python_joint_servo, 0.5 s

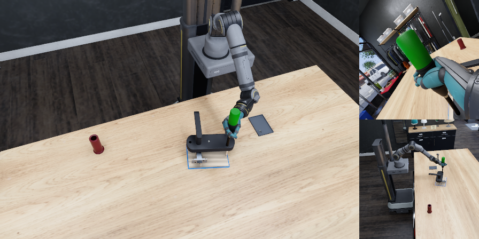R joints 21 49 16 89 49 -63 44, 663 -219 969, 96 -26 -12, -26 -97 5, 0, tips 13 42 100, 19 48 102, 4 33 101. Torso joints 503. Base. Camera 1123 -613 1789, -58 22 -79, 35 94 0
arm.servo_j([0.358, 0.853, 0.274, 1.548, 0.853, -1.094, 0.763])
arm.gripper.move(0.000)
arm.move_thumb(0.013, 0.042, 0.100)
arm.move_index(0.019, 0.048, 0.102)
arm.move_middle(0.004, 0.033, 0.101)
torso.move(0.503)
base.move(0.000, 0.000, 0.000)

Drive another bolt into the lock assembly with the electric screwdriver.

arm.servo_j([0.357, 0.860, 0.274, 1.548, 0.851, -1.097, 0.771])
arm.move_thumb(0.006, 0.056, 0.093)
arm.move_index(0.018, 0.040, 0.099)
arm.move_middle(0.004, 0.035, 0.103)
